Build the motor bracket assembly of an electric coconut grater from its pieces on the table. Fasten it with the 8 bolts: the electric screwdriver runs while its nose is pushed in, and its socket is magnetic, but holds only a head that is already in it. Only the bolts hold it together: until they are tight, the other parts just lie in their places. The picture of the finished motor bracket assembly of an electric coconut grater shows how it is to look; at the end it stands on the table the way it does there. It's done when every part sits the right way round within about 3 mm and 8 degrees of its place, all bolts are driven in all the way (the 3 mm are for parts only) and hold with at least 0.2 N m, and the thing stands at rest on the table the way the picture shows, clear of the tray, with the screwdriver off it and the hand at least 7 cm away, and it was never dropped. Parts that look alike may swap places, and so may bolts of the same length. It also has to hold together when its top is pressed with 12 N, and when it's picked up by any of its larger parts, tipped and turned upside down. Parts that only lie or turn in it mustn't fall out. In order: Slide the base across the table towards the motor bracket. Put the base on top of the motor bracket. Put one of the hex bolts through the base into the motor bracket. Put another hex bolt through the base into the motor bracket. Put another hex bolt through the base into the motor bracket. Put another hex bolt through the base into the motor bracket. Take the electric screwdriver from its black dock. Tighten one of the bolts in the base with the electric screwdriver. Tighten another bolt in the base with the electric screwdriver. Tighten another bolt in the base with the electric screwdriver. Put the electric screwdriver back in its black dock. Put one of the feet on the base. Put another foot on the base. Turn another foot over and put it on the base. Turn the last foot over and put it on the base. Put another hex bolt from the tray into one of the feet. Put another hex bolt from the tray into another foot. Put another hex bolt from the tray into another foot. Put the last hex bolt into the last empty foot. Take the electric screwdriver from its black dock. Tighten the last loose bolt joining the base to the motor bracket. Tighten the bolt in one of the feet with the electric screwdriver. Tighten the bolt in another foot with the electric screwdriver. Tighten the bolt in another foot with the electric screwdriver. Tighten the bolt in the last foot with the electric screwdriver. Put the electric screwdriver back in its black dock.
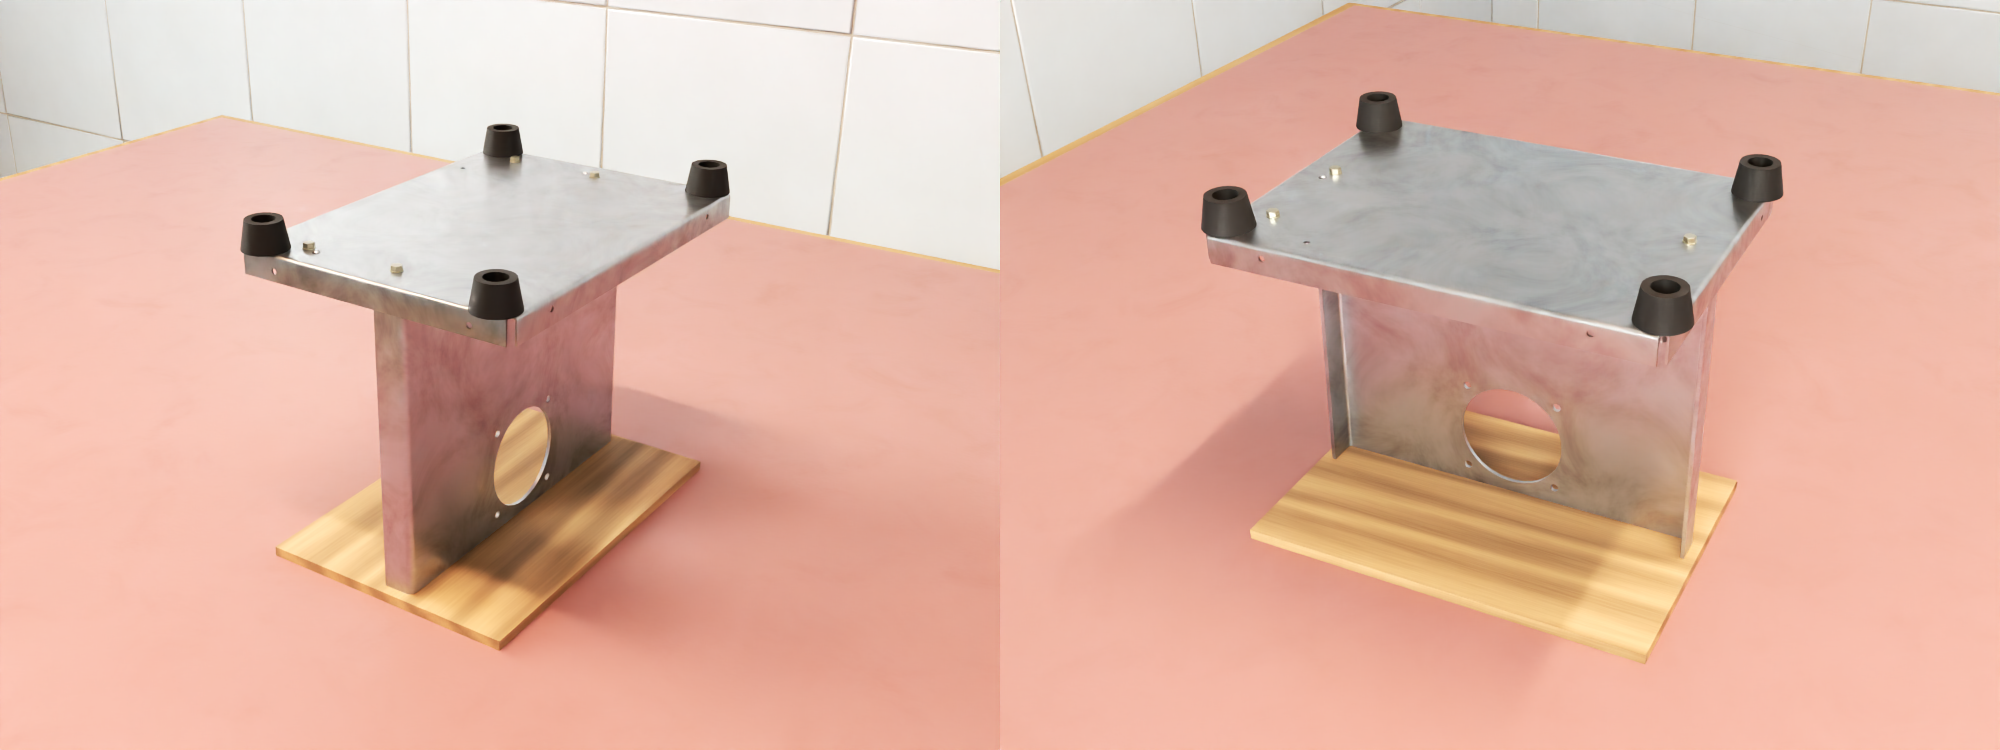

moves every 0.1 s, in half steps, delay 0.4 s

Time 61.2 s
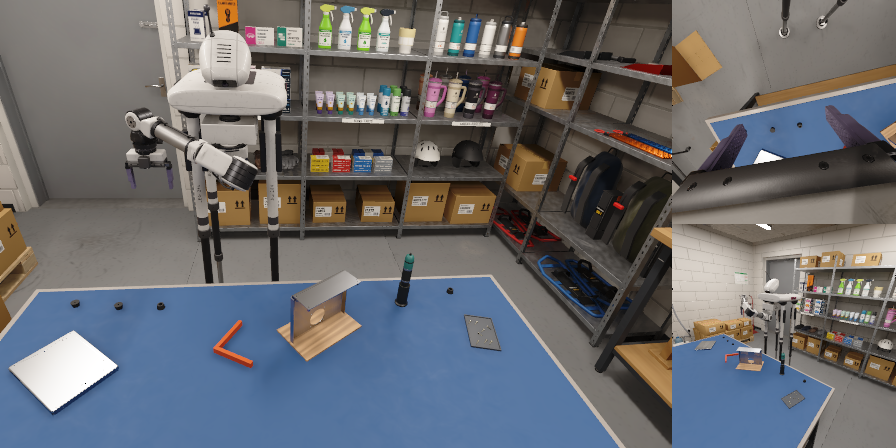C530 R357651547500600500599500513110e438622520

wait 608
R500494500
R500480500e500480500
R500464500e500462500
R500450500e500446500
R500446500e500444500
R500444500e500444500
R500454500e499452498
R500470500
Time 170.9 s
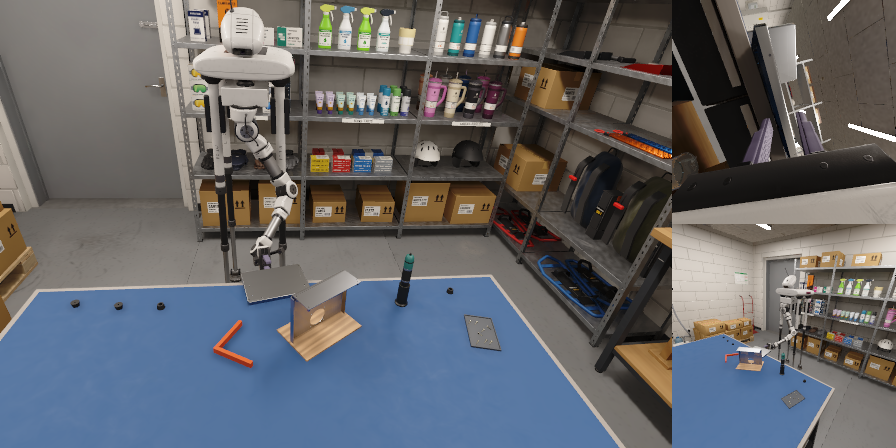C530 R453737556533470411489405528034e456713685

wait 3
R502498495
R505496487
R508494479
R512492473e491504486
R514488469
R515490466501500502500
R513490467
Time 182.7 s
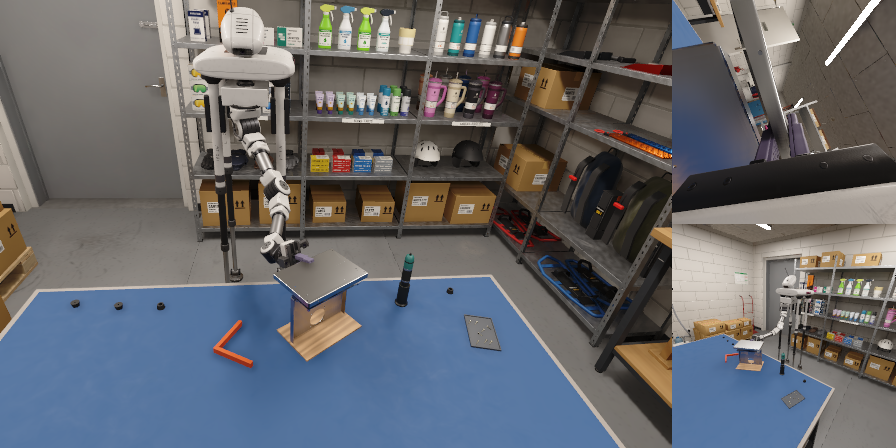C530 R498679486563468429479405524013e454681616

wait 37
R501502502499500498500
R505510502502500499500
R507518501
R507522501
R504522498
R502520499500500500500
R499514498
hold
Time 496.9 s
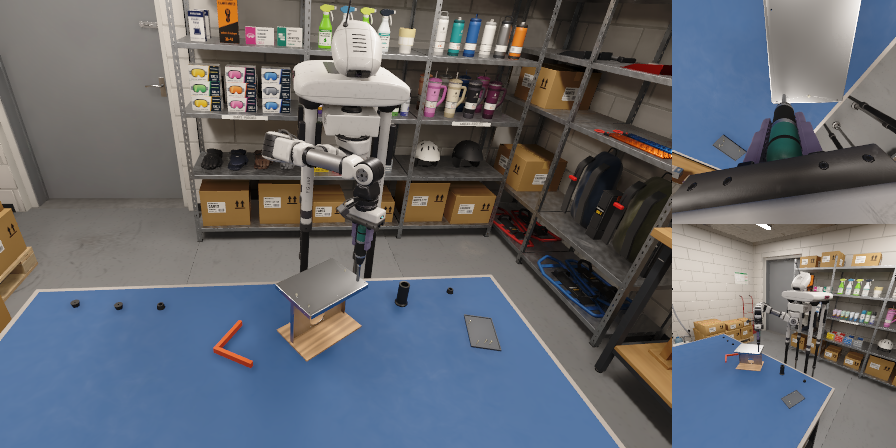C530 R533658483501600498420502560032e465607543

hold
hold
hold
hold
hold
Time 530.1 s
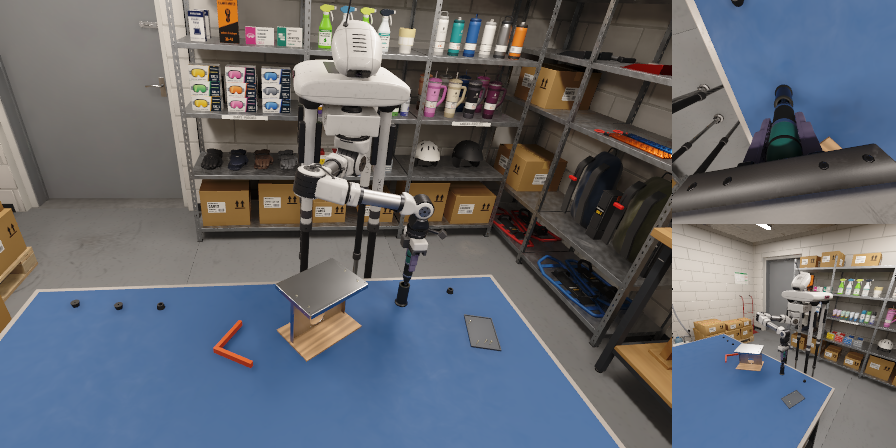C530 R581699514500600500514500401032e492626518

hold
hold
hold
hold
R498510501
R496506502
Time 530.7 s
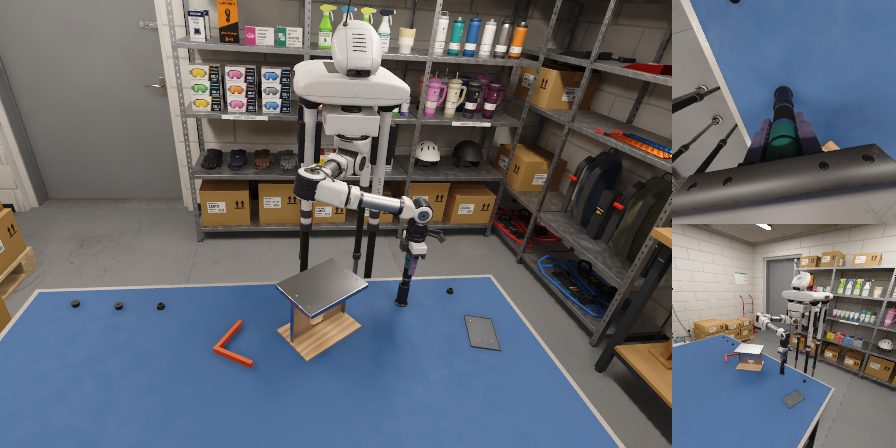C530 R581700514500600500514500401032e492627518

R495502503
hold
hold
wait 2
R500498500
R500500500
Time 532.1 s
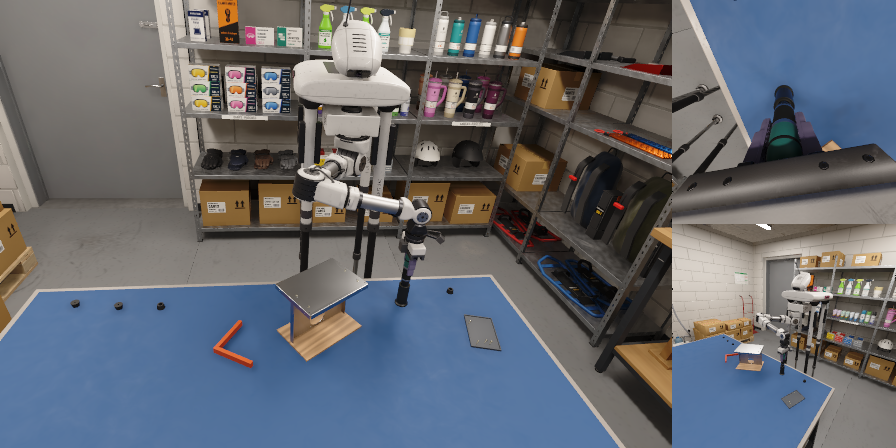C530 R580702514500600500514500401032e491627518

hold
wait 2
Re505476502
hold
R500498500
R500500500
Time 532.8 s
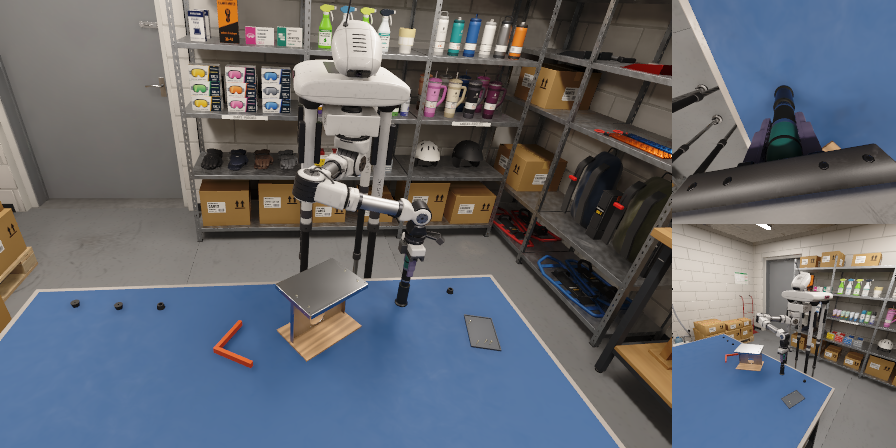C530 R580703514500600500514500401032e492628518

R499502498
R499504498
hold
hold
hold
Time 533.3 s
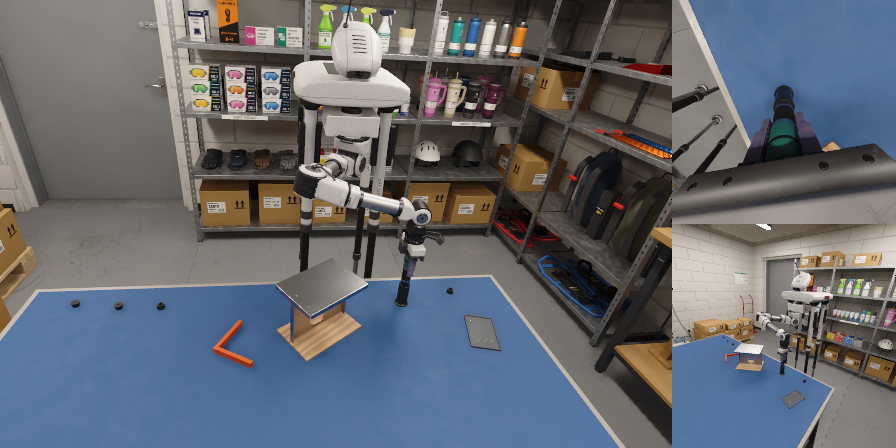C530 R580703514500600500514500401032e492625519

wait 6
Re504486500
R500504500500500500524
hold
hold
hold
R500500500
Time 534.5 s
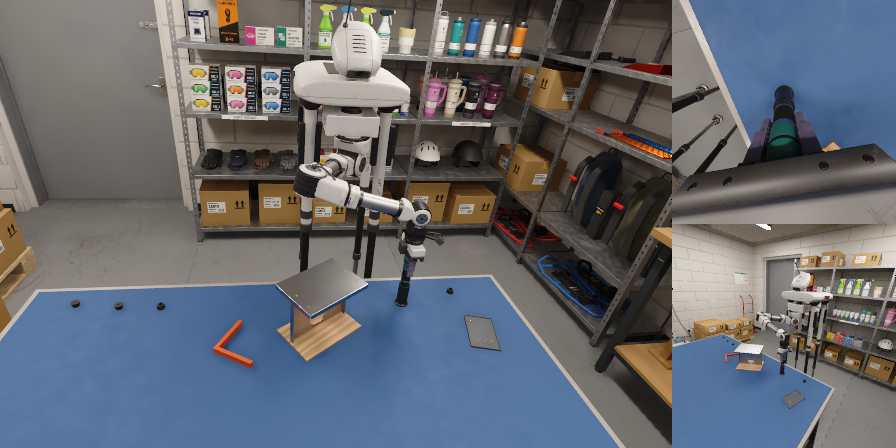C530 R580703514500600501514501401032e492623519

hold
hold
hold
hold
hold
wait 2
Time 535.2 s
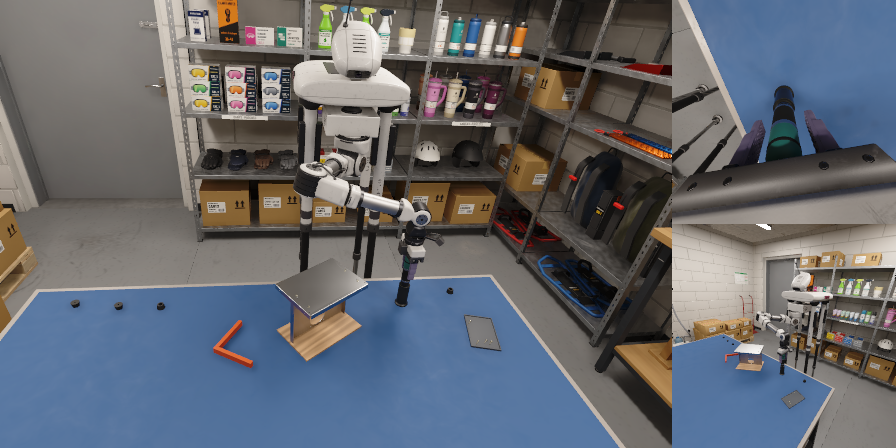C530 R580703514500600501514501401056e492624519

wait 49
R500496500
R502488499
R502468499
R501444497
R499422498
R501412497
R507418501497506499490
R519440507494518496500
R538466515489532492500
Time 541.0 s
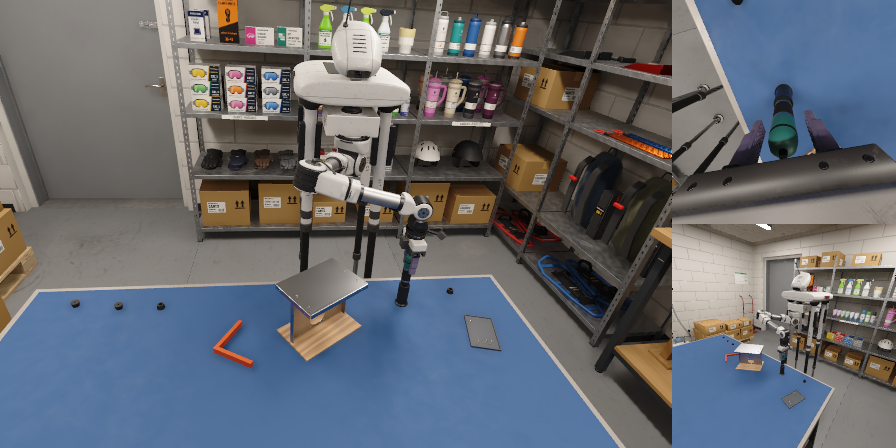C530 R580693514500600501514501401056e492618520

R565492525486544484500
R586514533484550481500
R597530539485552478500
R597542539487550477500
R593552534489548476500
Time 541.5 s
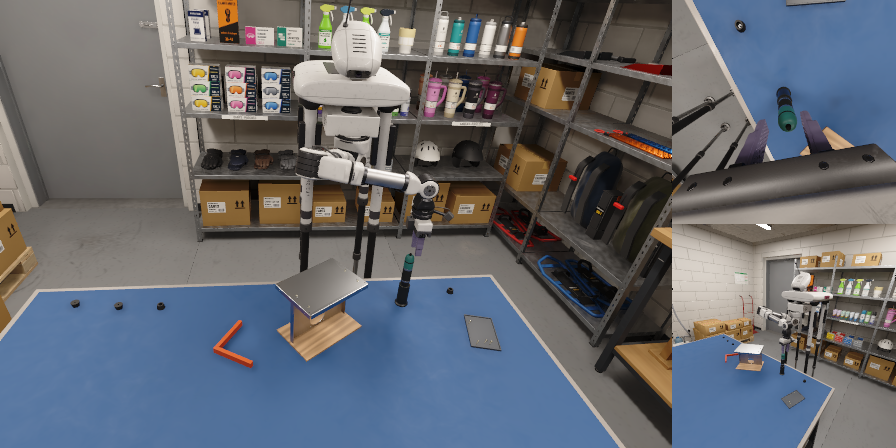C530 R587680516505600493494494400046e495610521

R587560530489544476500e590534476
R582564528492542477500
R577572528494538477500
R567582526494536478500
R557592522495530480500
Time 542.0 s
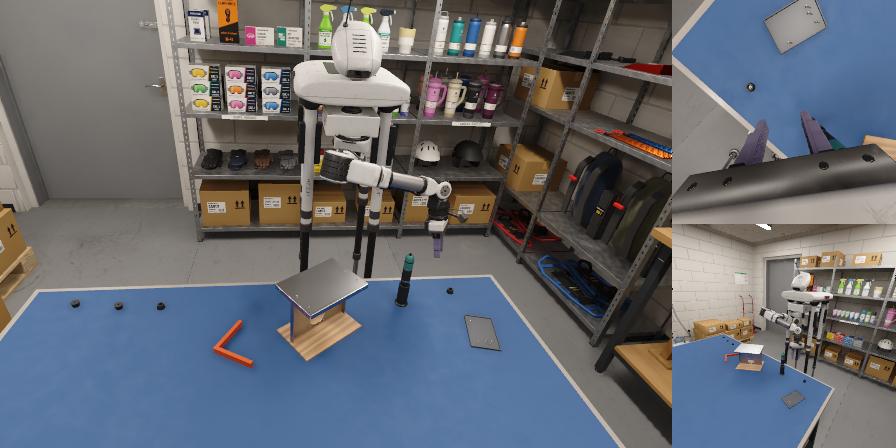C530 R611691525517596478452488413046e517612515

R545596516496526482500
R532598512497522484500
R522596505496518486500
R514584502498512490500
R507560501499508494500
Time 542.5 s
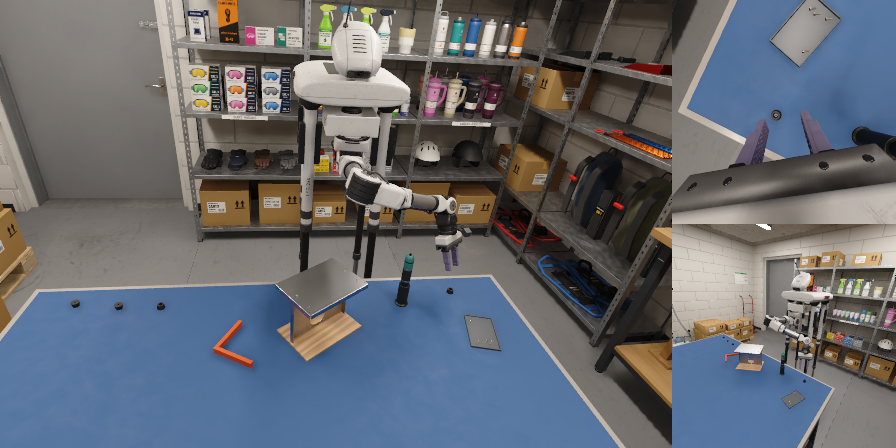C530 R627712531526591467428495431046e536628512

R503534501
R501514502499502498500
hold
hold
hold
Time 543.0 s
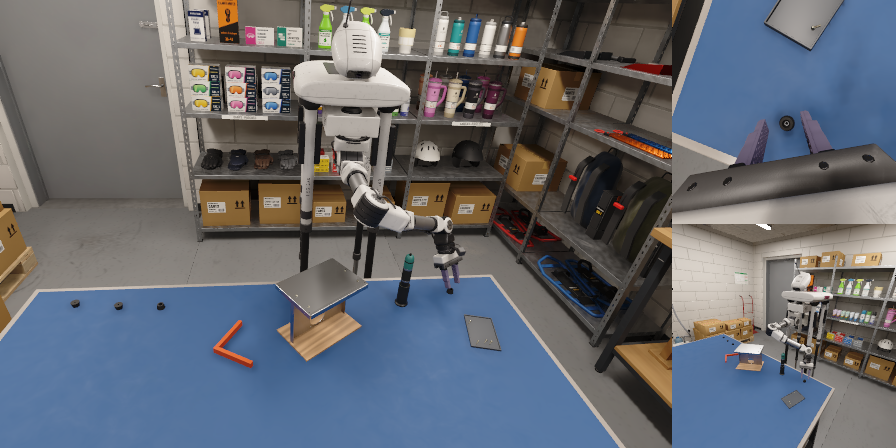C530 R630729532529589463421500439046e541643512

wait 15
R500506500
R501514497
R500524496
R498528496e504510503
R499522498
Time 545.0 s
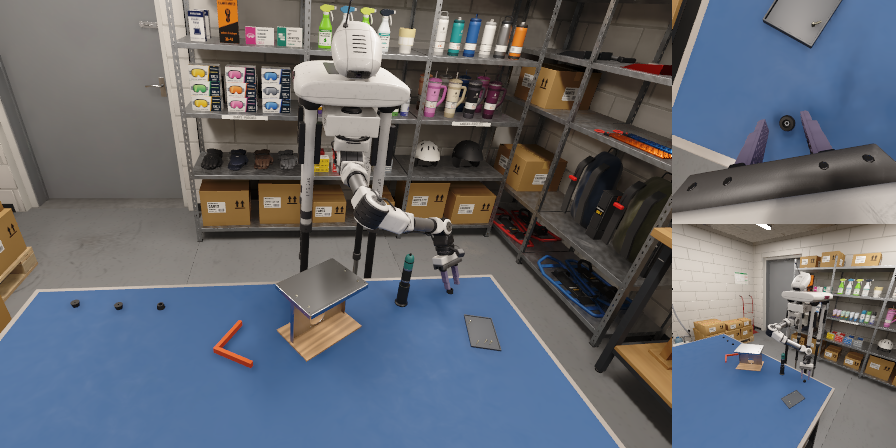C530 R630730532529588463421500439046e541644512

R500510500
hold
hold
hold
hold
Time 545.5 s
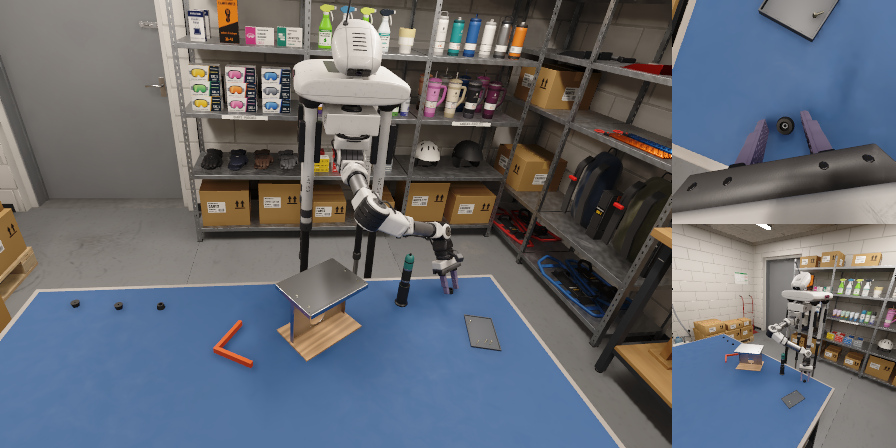C530 R630735532529588463421500439046e542646513

R500500500500500500474
hold
hold
hold
hold
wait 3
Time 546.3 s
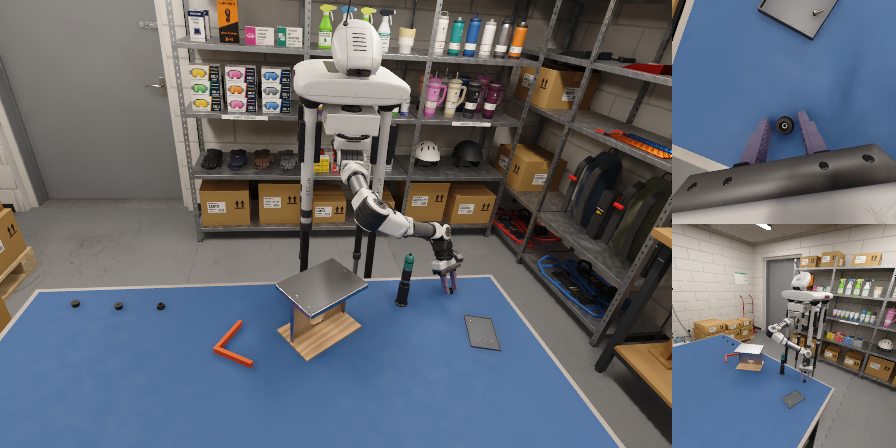C530 R630735532529588463421500439025e542646513

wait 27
R500492500
R500480500
R497460499502500499500
R496438500504498498500
R491416495504498500500
R487402491506496499500e459432493
R478398486508496498500
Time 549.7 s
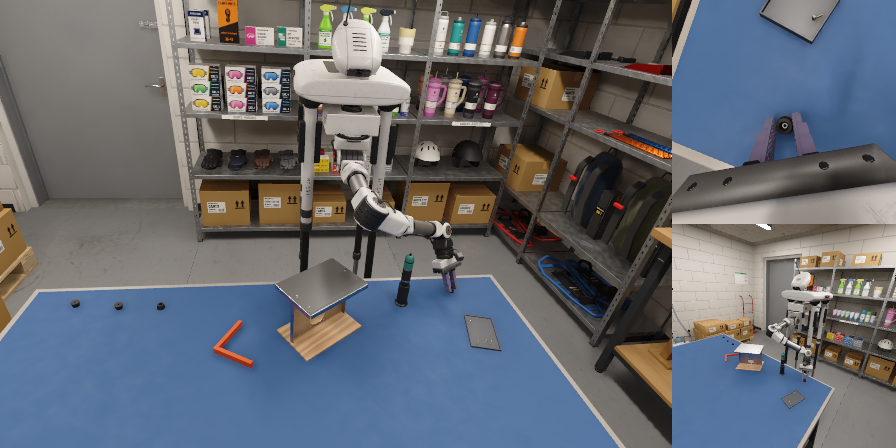C530 R630732532529588463421501439024e541644512

R468400479512494497500
R456406476512492497500
R447410472512490497500
R436418468511484499500
R427426461511480499500
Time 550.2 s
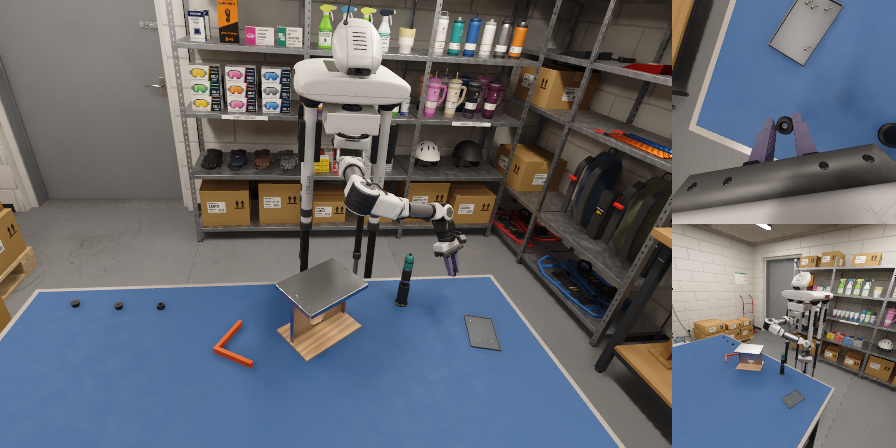C530 R625708529531590470423506437024e529629511

R418438457509474500500
R414450452508470498500
R410458449508468498500
R407464446506468499500
R402472446504466498500
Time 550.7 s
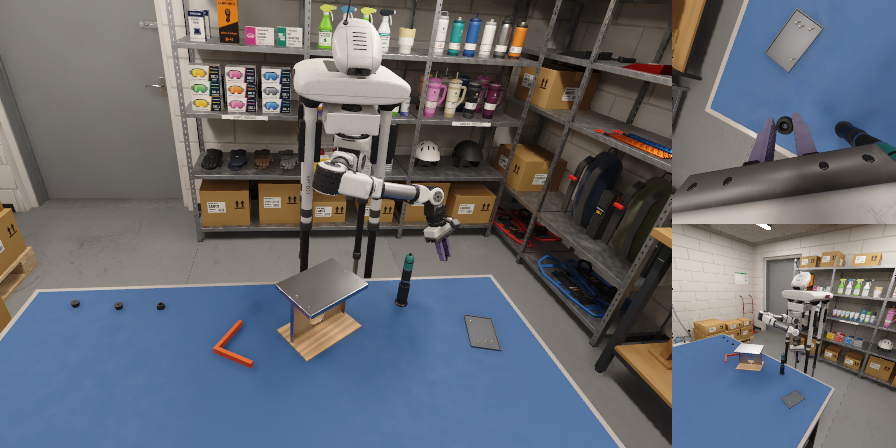C530 R609688521536592483433513427024e500618516

R400482447503464496500
R400490445503462496500
R401494443503462496500
R404498441500462496500
R408498444497462495500e463548530
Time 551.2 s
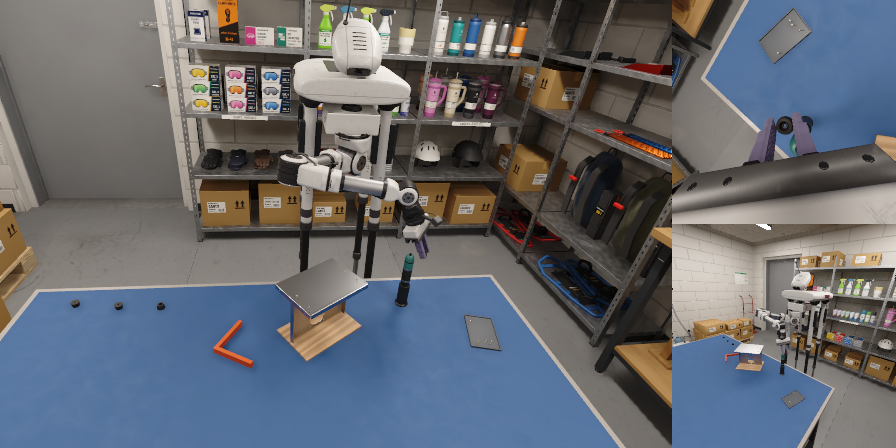C530 R585680508541591498457518412024e474621529

R407504446495460494500
R401512449493460494500
R399518450490460493500
R402522451486460493500
R415522454484462494500
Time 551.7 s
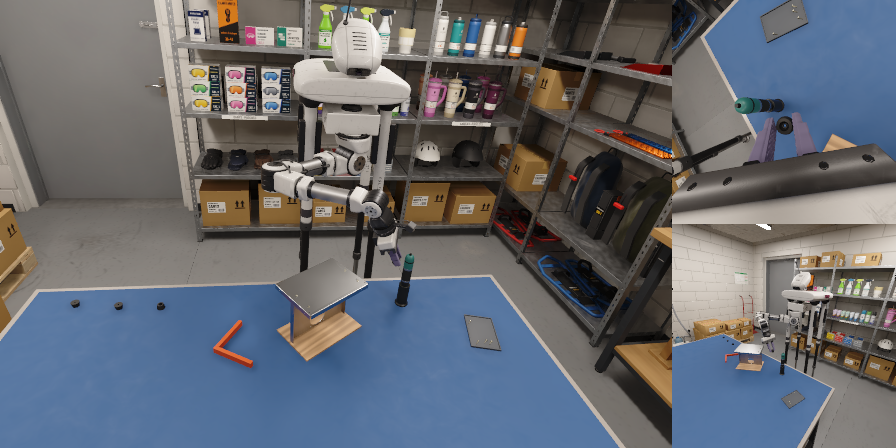C530 R561679494544589512488518402024e462633539

R430522460484466494500
R453516471488472497500
R473510484490482498500
R490504493494490501500
hold
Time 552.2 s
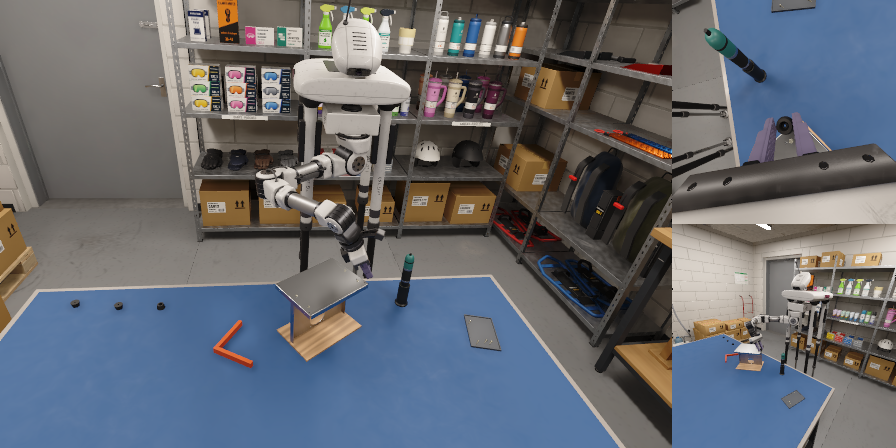C530 R539684482544588516522507403023e458641544

hold
hold
hold
R500500500
hold
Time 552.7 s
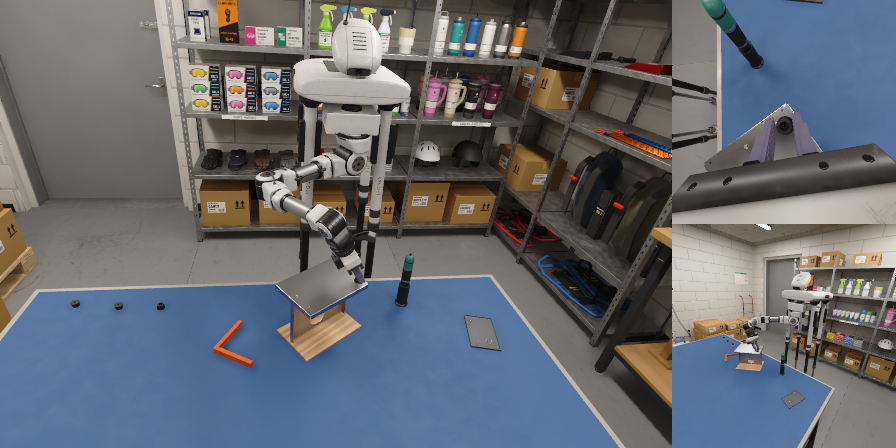C530 R535685480543589516530503405023e458642544

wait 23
R504504503
R509506505
R519508507
R524508509
R523508507
R516508506
R510506502
hold
hold
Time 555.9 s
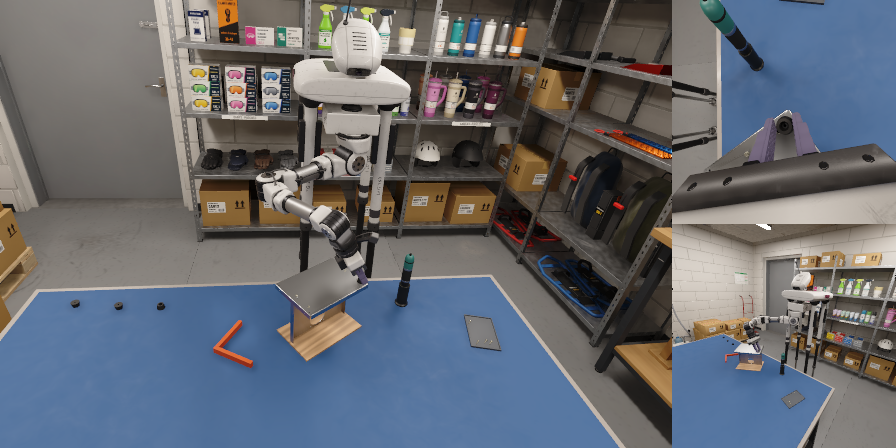C530 R539687481543589516530503405023e458643543

R498498501499500498500
hold
R500500500
hold
hold
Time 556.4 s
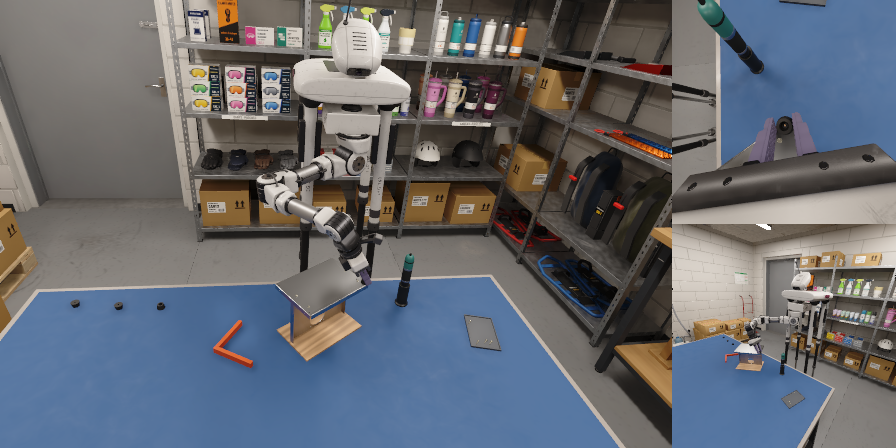C530 R541688481543589516530503405023e459643543

R501500502
R501502502
R501504502
R500506500
R500508500
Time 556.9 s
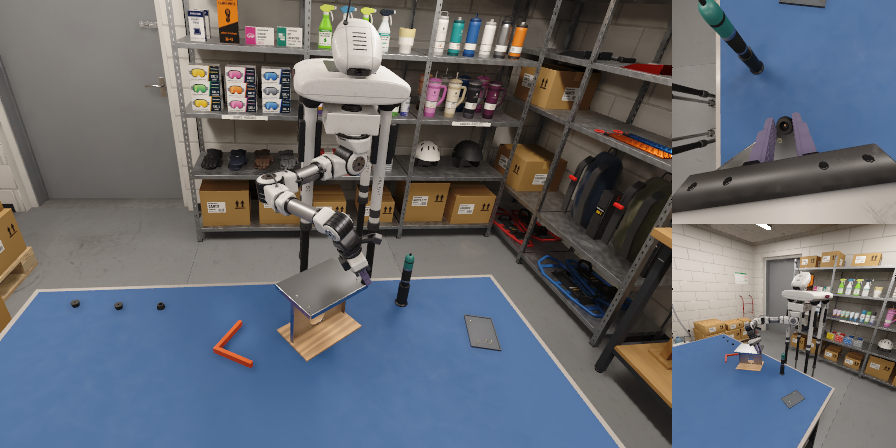C530 R541688482544589516530502405023e458644543

R500498500
hold
hold
hold
hold
hold
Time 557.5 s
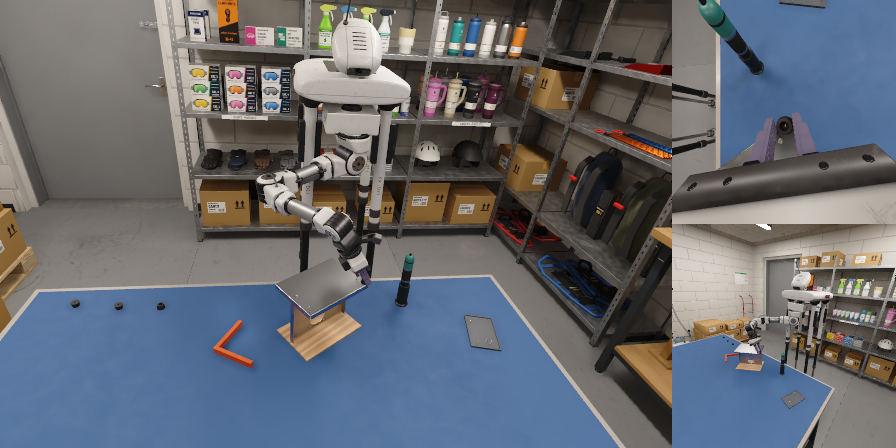C530 R541688482544588516530502405023e458644543

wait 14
R500500500500500500514
R500498500
hold
hold
hold
hold
hold
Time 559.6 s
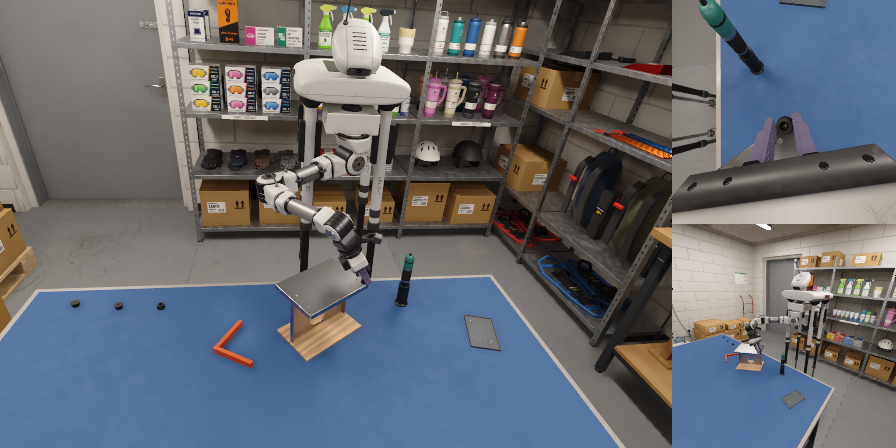C530 R541688482544589516530502405029e458644543

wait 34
R500490500
R500478500500500500508
R497468499503504501500
R493466499508512503500
R479470499513526505500
R465478501519536507500
R443490505524548509500
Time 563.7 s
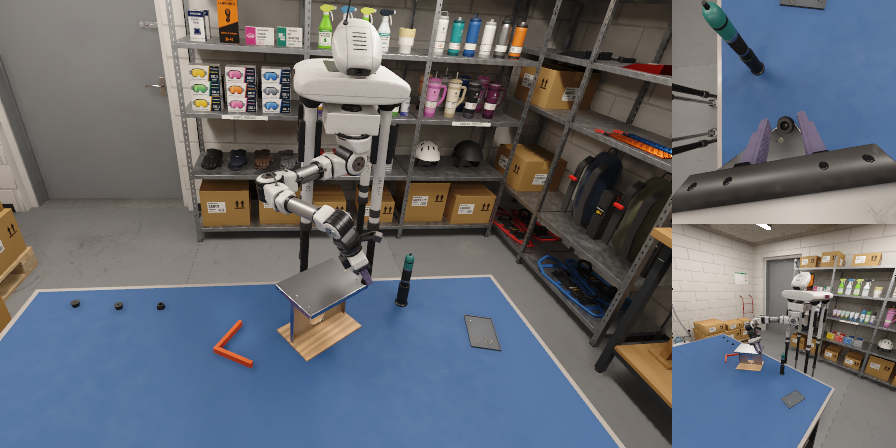C530 R541685482544589516530502405037e458642543

R424496507527556510500
R404504507529562511500
R393508508530564512500
R386512507529564515500
R384514506525562517500
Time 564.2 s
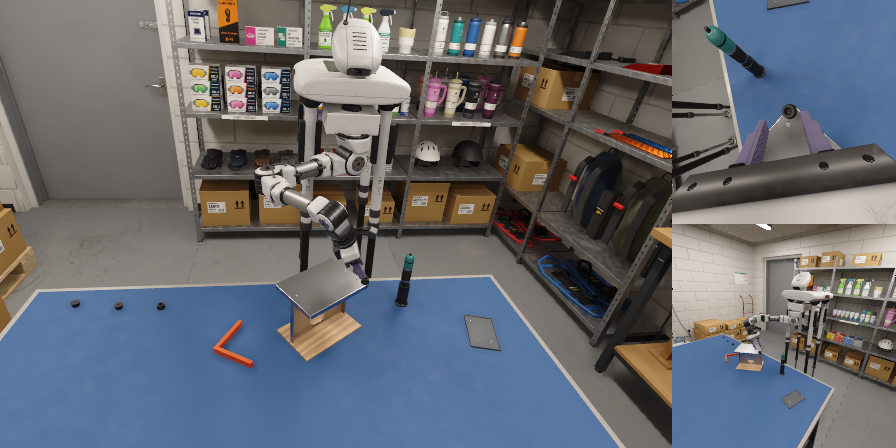C530 R532679482544589516501518402045e454636548

R382518507520560519500
R379522506518558520500
R381524505516556519500
R383524504514556520500
R385522505510556522500
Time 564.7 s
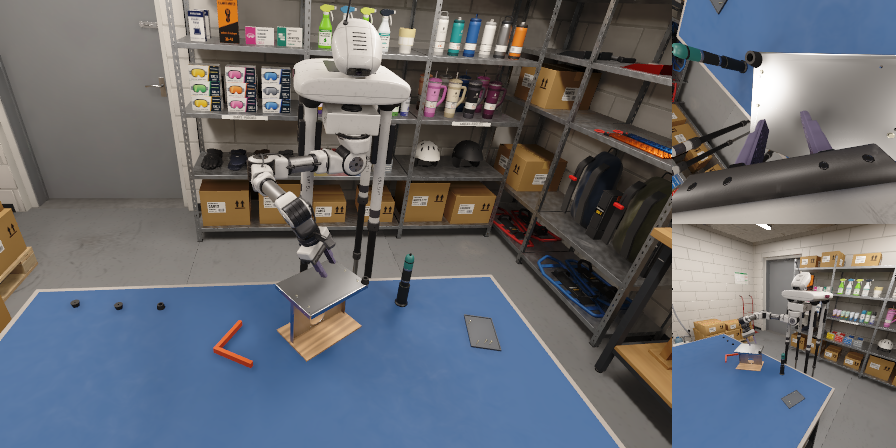C530 R505682484542590514448536423045e446631561

R387518504509556520500
R389518503507556519500
R389522503505554520500
R388526506502554519500
R385528509501554517500
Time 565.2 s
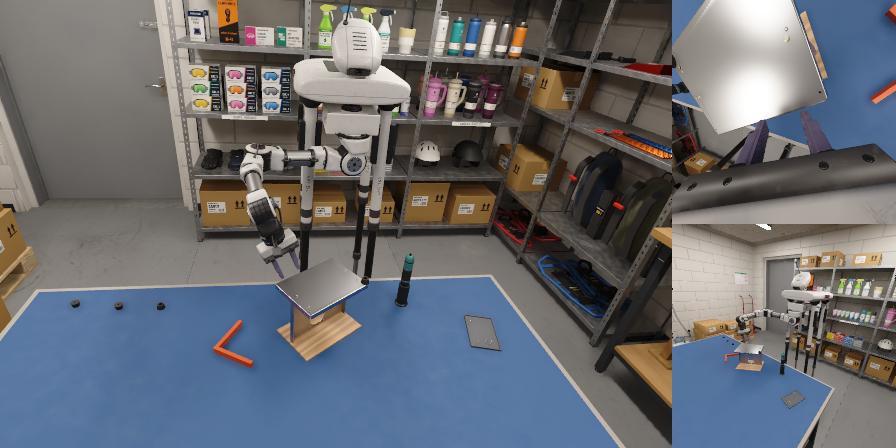C530 R475687485531595507413531462045e442626571

R380528512499552518500
R379530510498552519500
R378532508495550518500
R381532505492550517500
R384532507492548515500
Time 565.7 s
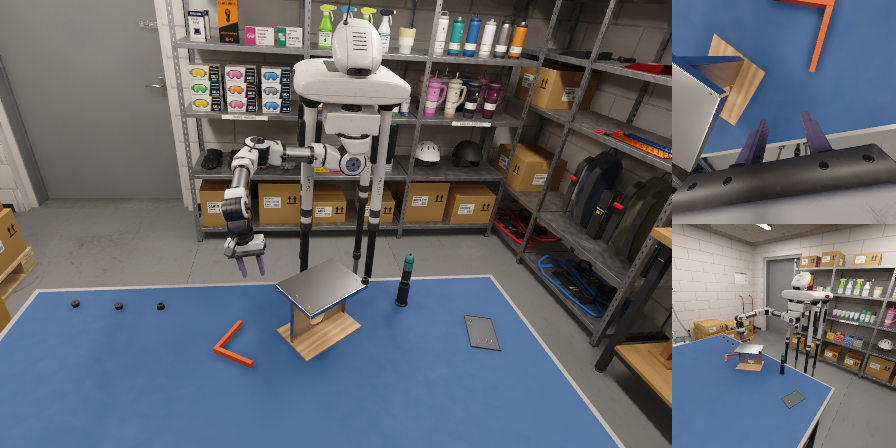C530 R447693487518598499402518509045e440624578

R391532509490548516500
R393536508488546517500
R393540508485544516500
R390546505485540516500
R389548503483534517500
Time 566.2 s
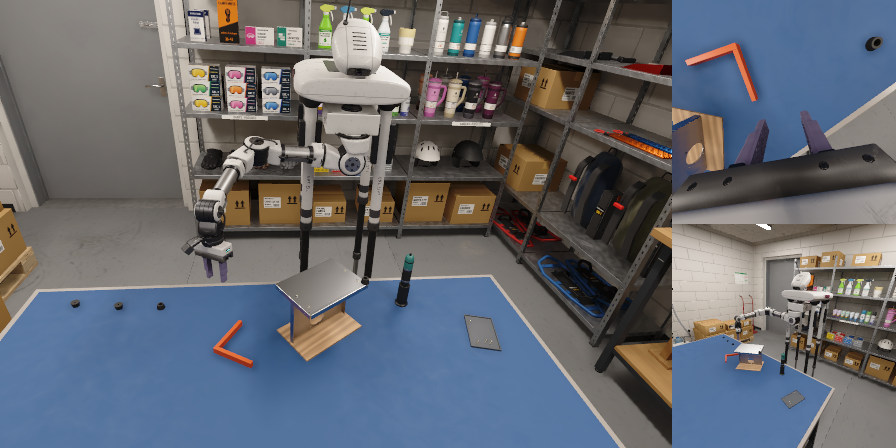C530 R417701489501599490413506549045e439626581

R393554501482526519500
R397560502484516523500
R410568502485508525500
R428574501487504524500
R450564501489502518500
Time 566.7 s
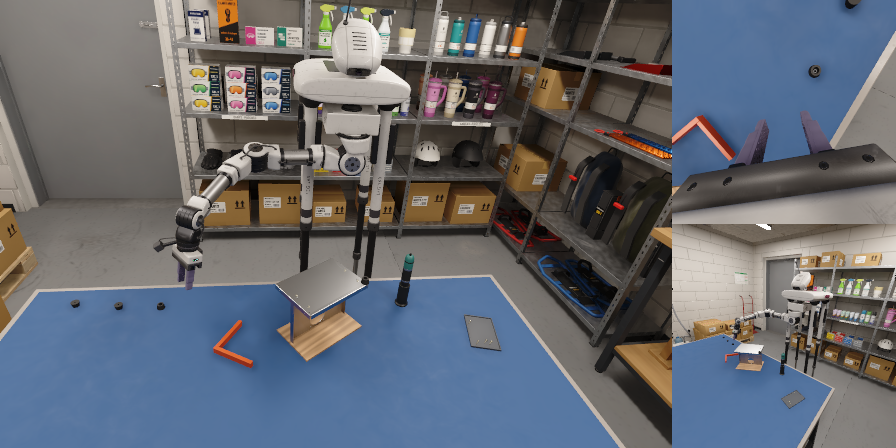C530 R390712491483596480434504575045e439635581

R473544499492500512500
R489520501495498509500
hold
R500502500
hold
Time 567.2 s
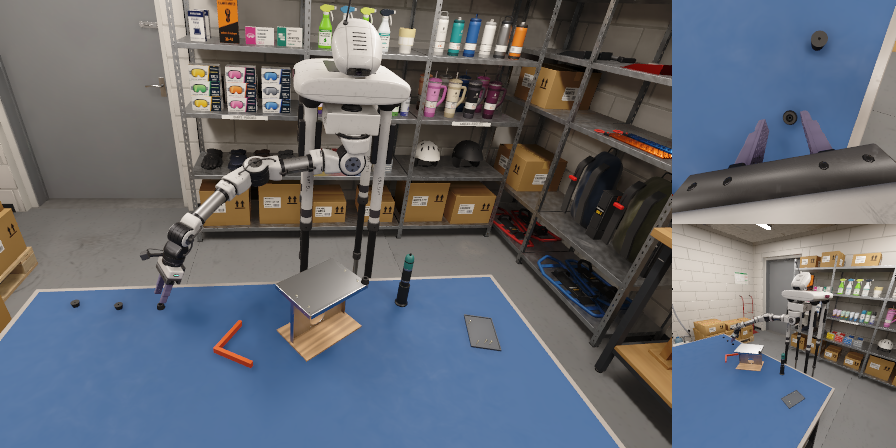C530 R371728492465589472439502579045e440646578

hold
hold
hold
hold
hold
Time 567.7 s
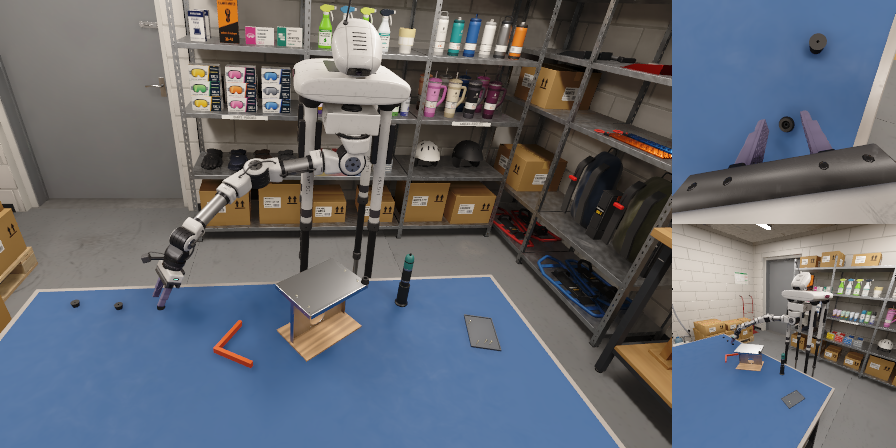C530 R370729492463588470439501579045e440646579

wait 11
R502506499
R502512499
R503522501
R501526502
R503524501
R502518499
hold
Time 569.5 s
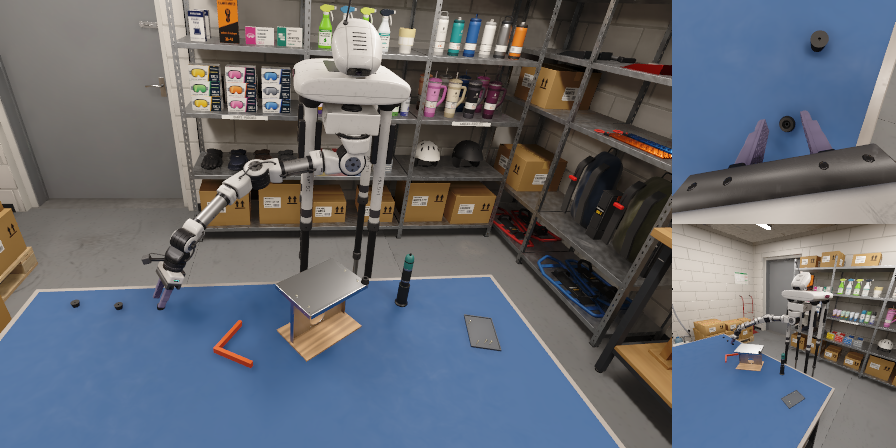C530 R370731492463588470439501579045e441648579

hold
R498500501
hold
hold
hold
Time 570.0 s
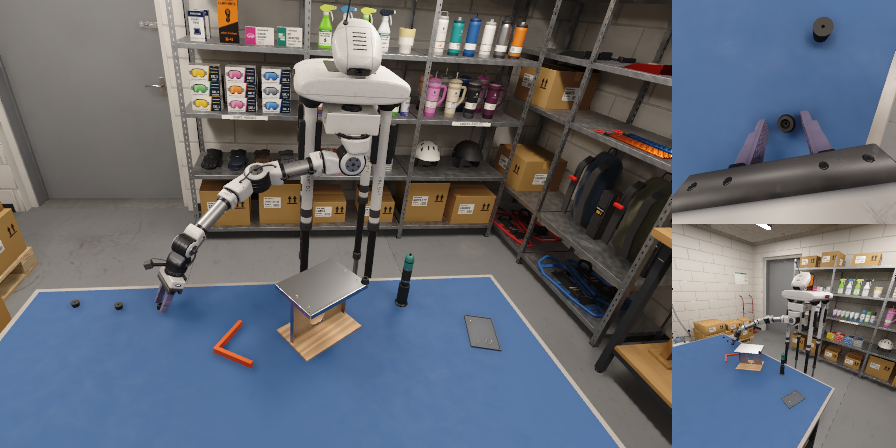C530 R371735492463588470438501579045e441650578

R500500500500500500474
hold
hold
hold
hold
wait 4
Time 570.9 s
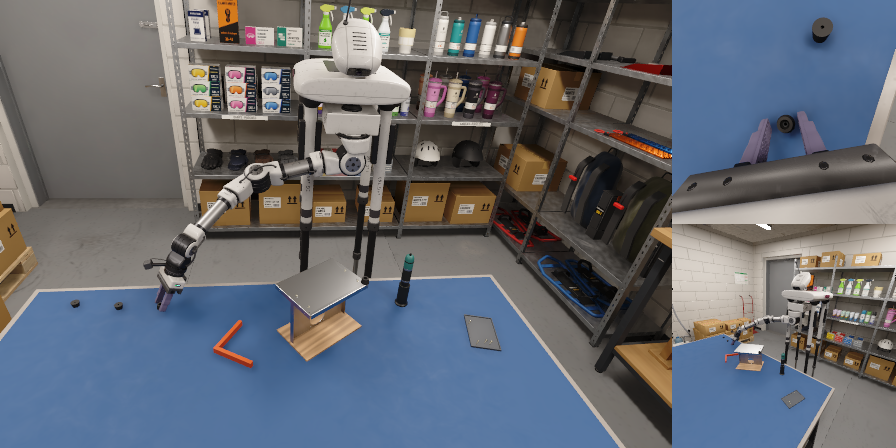C530 R371735492463588470438501579024e441650578

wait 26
R501494502
R503482501
R504474500504494498500
R510476498510482498500
R523478494514470498500
R541476488518460496500
R560468487520450495500
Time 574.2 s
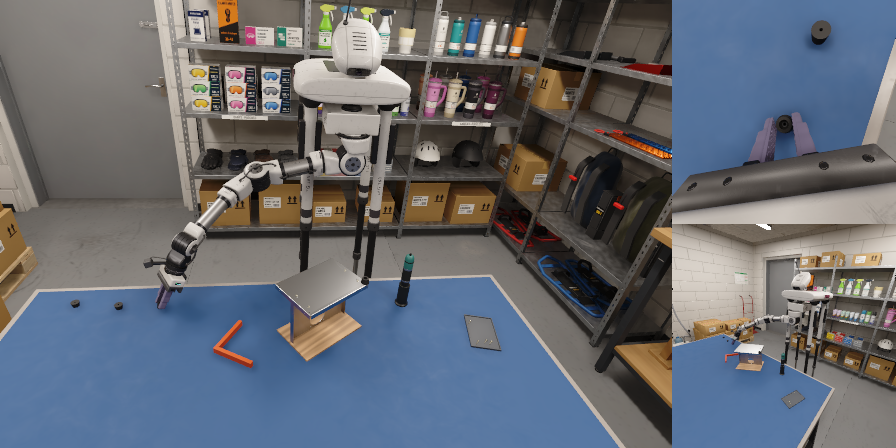C530 R371733492464588470438501578023e441648579

R577458486522440494500
R590452485522436494500
R599450480520434491500
R603450479517436490500
R604450476515436491500
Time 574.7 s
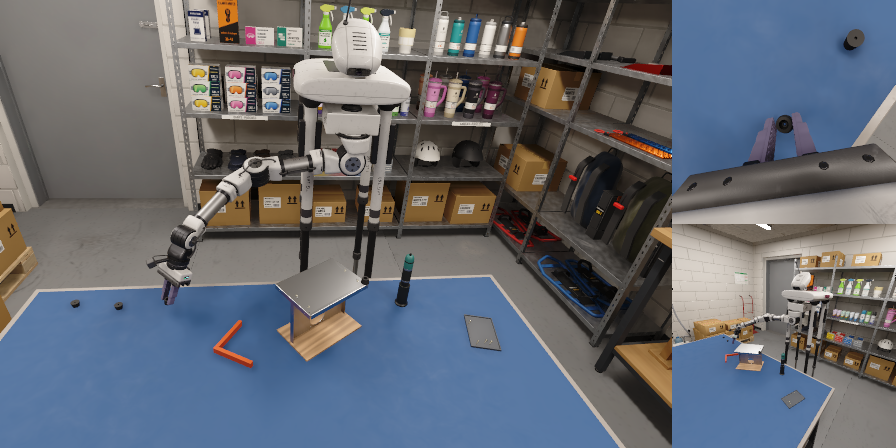C530 R382725490476593473414492550023e440643580

R604452478513436490500
R602452477510436489500
R601452480506436489500
R603450479503436488500
R605448480502438486500
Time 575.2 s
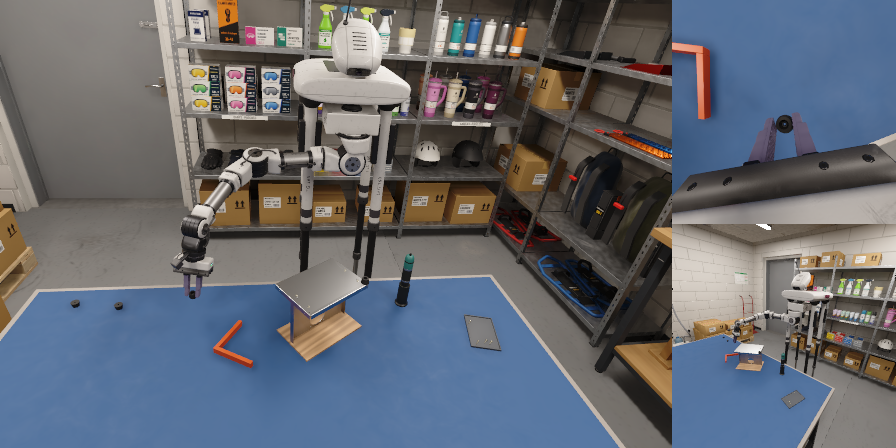C530 R408713484496598480400495495023e439634579

R607446479500438487500
R607448479498436486500
R603450481495434485500
R602452481492432482500
R597456481489432481500
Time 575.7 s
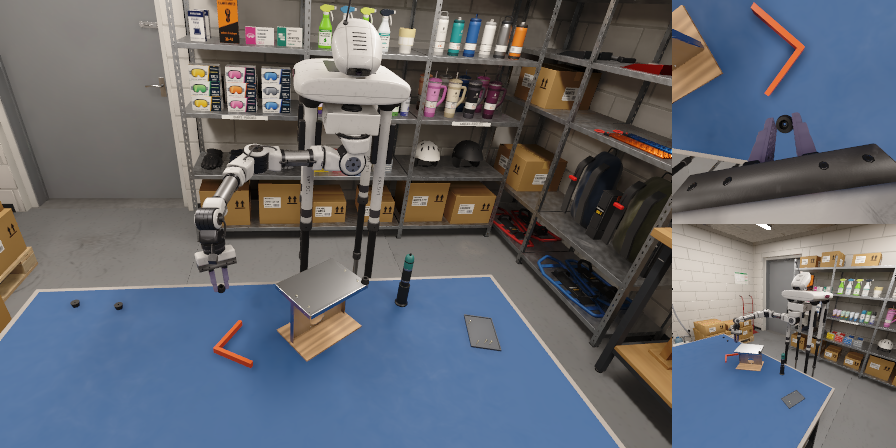C530 R433700479516598486417505444023e441630576

R591462482488436479500
R577470486487442482500
R559478490488452484500
R543486493487462486500
R527494496490472489500
